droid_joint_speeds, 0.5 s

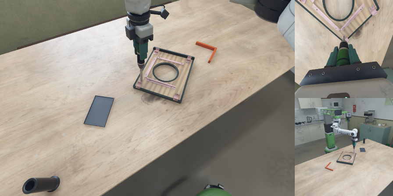R joints 45 90 -95 77 -86 86 120, 871 -35 199, -5 3 -100, -100 -3 5, 31. Torso joints 409. Base. Head -31 59. Camera 500 160 554, 44 -27 -86, -52 -85 0

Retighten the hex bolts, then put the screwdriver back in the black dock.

[0.00, -0.02, -0.01, 0.01, -0.01, -0.02, 0.01, 1.00, 0.000, 0.000, 0.000, 0.000, 0.00, 0.00]
